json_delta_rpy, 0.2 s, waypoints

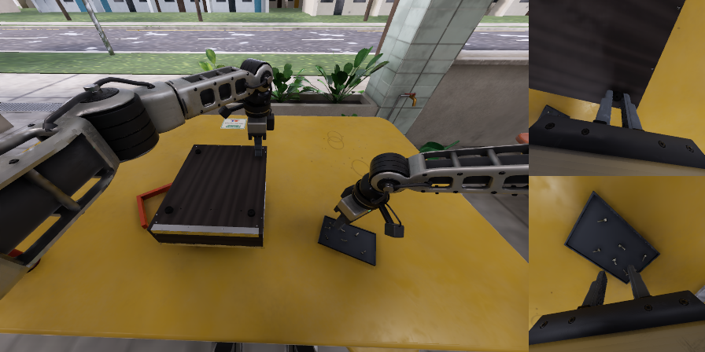R 380 -225 45, 9 5 -99, -46 89 0, 37. L 566 18 155, 0 0 -100, 100 0 0, 16. Base. Head 0 45. Camera 121 0 486, 71 0 -71, 0 -100 0

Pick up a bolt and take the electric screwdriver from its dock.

{"right": {"position": {"x": 0.0, "y": 0.0, "z": -2.0}, "rotation": {"roll": 0.0, "pitch": -0.2, "yaw": 5.6}, "grip": 0.28}, "left": {"position": {"x": 0.2, "y": 0.2, "z": 0.3}, "rotation": {"roll": 0.3, "pitch": -0.1, "yaw": -0.1}, "grip": 0.11}, "base": {"forward": -0.2, "left": 0.1, "turn_left": 0.0}, "head": {"pan": 0.2, "tilt": 0.0}}
